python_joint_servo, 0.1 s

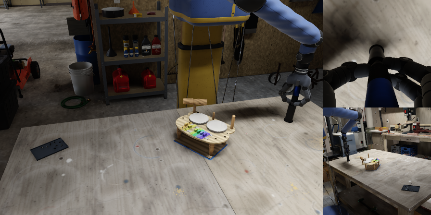R joints 80 -9 -118 87 -62 -10 141, 568 269 108, 2 1 -100, 71 71 2, 14, tips 0 -20 158, 15 18 160, -15 15 159. Torso joints 936. Base. Camera 1607 -702 793, -84 20 -50, 23 97 0
arm.servo_j([1.389, -0.164, -2.067, 1.512, -1.088, -0.181, 2.469])
arm.gripper.move(0.014)
arm.move_thumb(0.000, -0.020, 0.158)
arm.move_index(0.015, 0.018, 0.160)
arm.move_middle(-0.015, 0.015, 0.159)
torso.move(0.936)
base.move(0.000, 0.000, 0.000)

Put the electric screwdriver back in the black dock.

arm.servo_j([1.386, -0.164, -2.069, 1.511, -1.086, -0.184, 2.468])
arm.gripper.move(0.000)
arm.move_thumb(0.000, -0.003, 0.148)
arm.move_index(0.015, 0.002, 0.152)
arm.move_middle(-0.015, 0.003, 0.154)
